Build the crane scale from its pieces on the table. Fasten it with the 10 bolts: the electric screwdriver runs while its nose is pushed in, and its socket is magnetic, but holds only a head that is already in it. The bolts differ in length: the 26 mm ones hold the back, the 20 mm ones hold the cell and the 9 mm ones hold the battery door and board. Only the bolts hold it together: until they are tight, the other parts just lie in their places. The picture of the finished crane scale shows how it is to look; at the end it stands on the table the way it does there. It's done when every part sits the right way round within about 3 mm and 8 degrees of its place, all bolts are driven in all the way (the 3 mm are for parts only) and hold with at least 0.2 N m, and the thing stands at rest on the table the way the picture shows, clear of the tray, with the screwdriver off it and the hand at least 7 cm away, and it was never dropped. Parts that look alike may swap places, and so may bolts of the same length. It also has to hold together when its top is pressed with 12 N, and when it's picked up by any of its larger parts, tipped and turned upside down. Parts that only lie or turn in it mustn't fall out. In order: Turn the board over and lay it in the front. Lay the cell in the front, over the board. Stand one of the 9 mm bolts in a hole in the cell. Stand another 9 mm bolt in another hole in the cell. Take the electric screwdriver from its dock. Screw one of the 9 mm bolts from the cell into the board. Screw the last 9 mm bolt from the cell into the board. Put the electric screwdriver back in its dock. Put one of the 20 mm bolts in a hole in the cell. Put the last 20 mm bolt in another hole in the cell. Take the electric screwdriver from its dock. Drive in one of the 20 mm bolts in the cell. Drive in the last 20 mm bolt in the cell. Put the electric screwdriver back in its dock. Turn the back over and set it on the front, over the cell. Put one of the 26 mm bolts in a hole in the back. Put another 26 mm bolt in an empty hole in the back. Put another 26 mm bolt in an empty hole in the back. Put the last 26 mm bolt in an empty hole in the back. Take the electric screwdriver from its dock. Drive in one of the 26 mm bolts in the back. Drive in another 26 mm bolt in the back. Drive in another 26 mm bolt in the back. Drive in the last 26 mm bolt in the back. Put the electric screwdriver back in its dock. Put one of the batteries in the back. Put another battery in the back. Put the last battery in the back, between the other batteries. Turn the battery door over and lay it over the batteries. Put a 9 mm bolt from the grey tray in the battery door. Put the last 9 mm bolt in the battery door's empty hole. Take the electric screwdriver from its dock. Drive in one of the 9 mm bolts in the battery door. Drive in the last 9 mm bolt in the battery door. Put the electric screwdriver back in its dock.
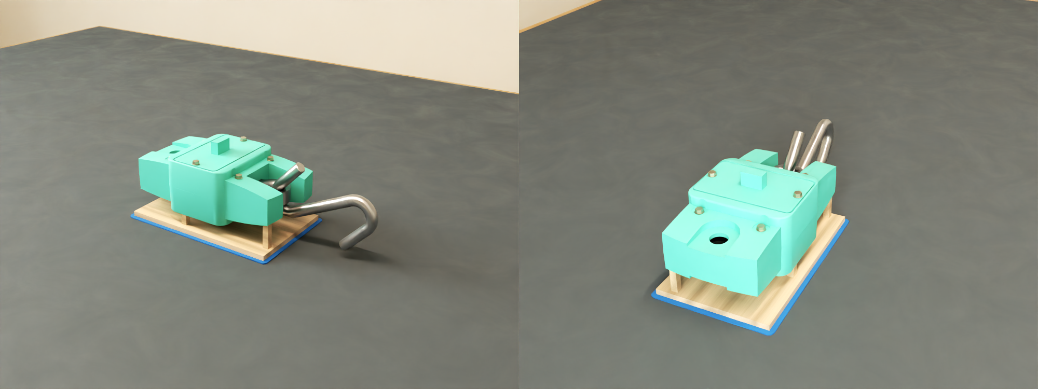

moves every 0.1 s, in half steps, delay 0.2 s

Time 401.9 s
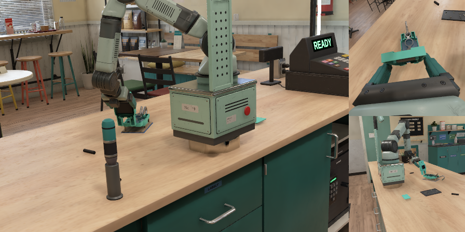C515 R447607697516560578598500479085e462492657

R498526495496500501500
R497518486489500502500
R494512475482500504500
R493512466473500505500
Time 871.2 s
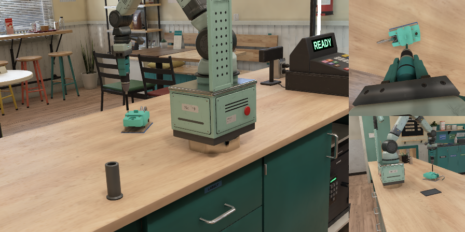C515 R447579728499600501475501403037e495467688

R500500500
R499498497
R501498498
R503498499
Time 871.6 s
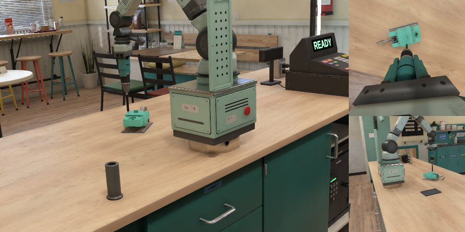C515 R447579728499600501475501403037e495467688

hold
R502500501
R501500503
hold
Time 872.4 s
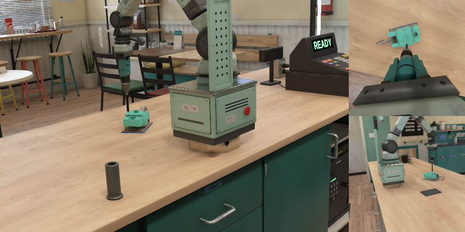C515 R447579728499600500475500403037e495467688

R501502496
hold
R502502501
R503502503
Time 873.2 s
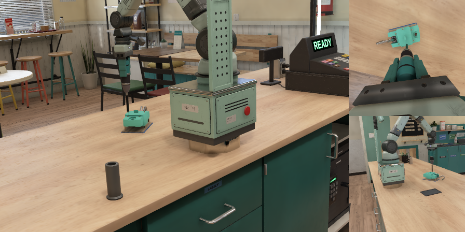C515 R447580727499600500475500403037e495467688

R500502500
R502502501
hold
hold
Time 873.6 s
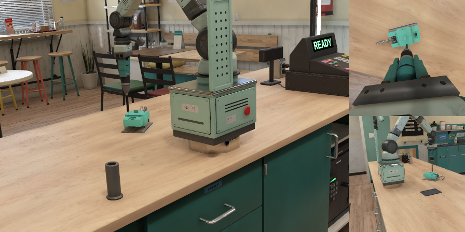C515 R447580727499600500475500403037e495467688

R499504502
R499506502
R500506500
R500506500
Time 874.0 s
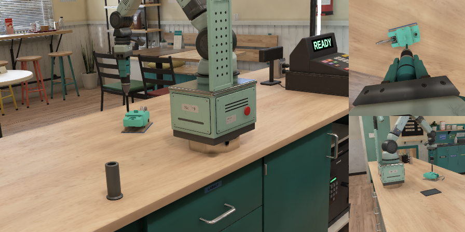C515 R447580727499600500475500403037e495467688

hold
hold
R502506501
hold
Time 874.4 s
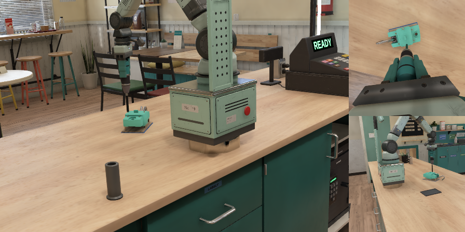C515 R447580728499600501475501403037e495467688

hold
R501504498
hold
hold
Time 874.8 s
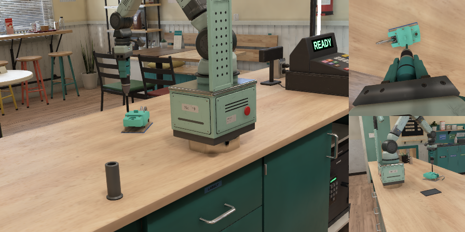C515 R447581728499600501475500403037e495467688

hold
hold
hold
R500506500
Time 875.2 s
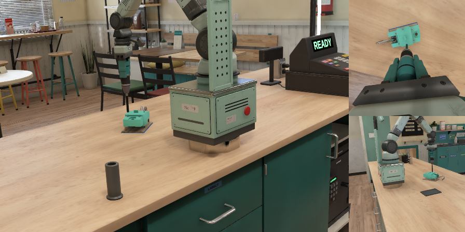C515 R447581728499600501475501403037e495467688

hold
R502506501
hold
hold
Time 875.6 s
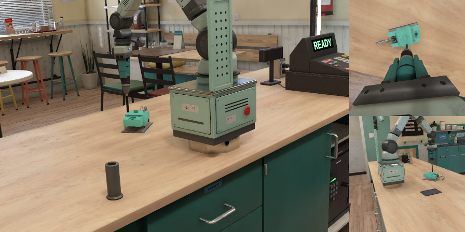C515 R447581728499600501475501403037e494467688

hold
R500506500
hold
hold
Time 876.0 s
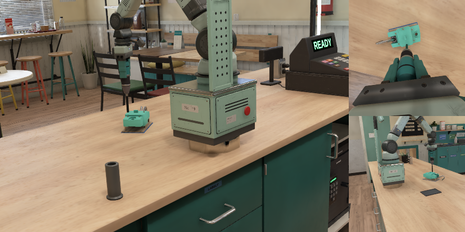C515 R447581728499600501475500403037e494467689

hold
R502506501
hold
R501506498
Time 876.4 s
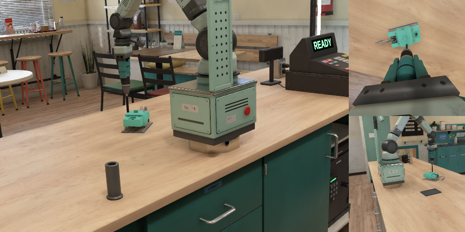C515 R447581728499600501475500403037e494467689

hold
R500506500
hold
hold
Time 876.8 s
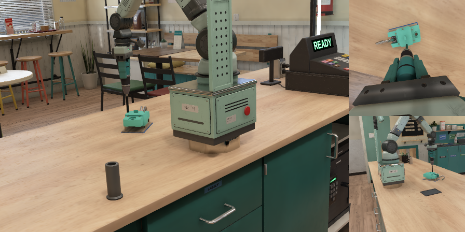C515 R447581728499600501475501403037e494467688

hold
hold
R500506500
hold
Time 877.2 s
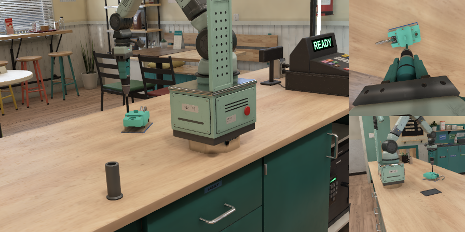C515 R447581728499600501475500403037e494468689

R500506500
hold
hold
hold
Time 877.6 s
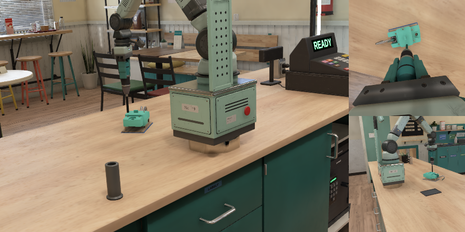C515 R447582728499600501476500403036e494468689

hold
hold
hold
hold
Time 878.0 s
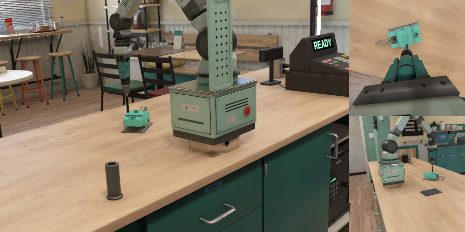C515 R447582728499600501476500403036e494468689

R501498498
R501484498
R503482499
R500484500
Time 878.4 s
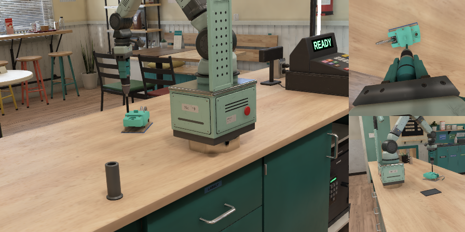C515 R447581728499600501476501403036e494467689

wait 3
R500498500
hold
R500496500
R500486500
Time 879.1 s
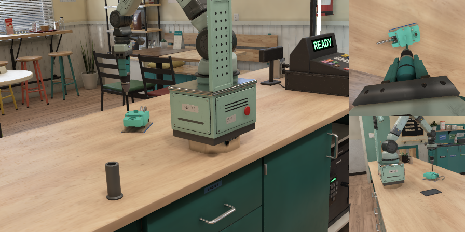C515 R447579727499600501475501403036e495467688

R504476499
R529474496
R557480491
R568488489498500499500
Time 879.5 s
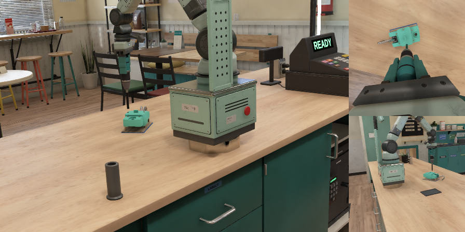C515 R448576727499600501476501403036e497466687

R564496489
R548508490
R532516493
R517516495
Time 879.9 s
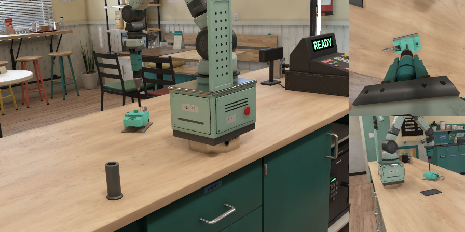C515 R462574725499600500476500403036e505460684

R504512499
hold
R498500499
hold
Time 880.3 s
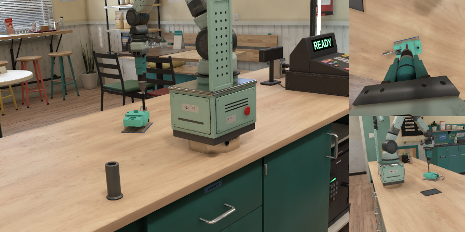C515 R465578724500600500475500403036e506460685

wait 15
R500500500
R501500498
R501502498
hold
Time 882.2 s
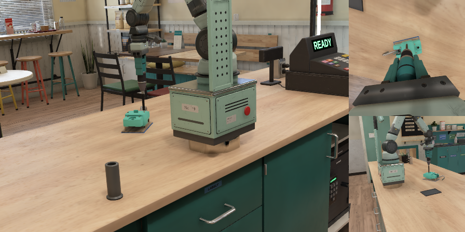C515 R465578724500600500476500403036e506461685

R500502500
R499502502
R500502500
hold
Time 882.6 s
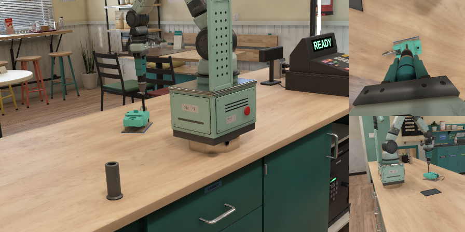C515 R465579724500600500476500403036e505461685

R501498496
hold
R503498499
R504498501
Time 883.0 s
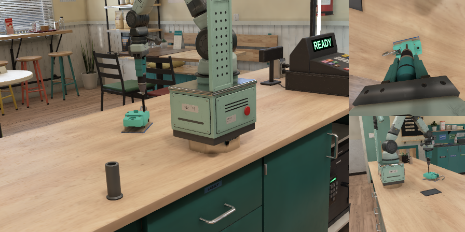C515 R465579724499600501475501403036e505461685

R501498503
R499498504
hold
R497500501
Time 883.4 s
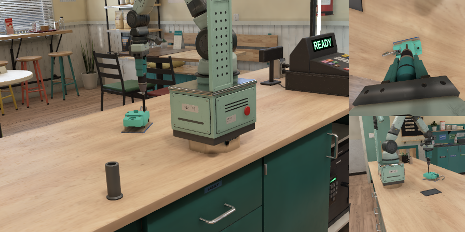C515 R465579724500600500476500403036e505461685

R498500499
R499498497
R501498498
hold
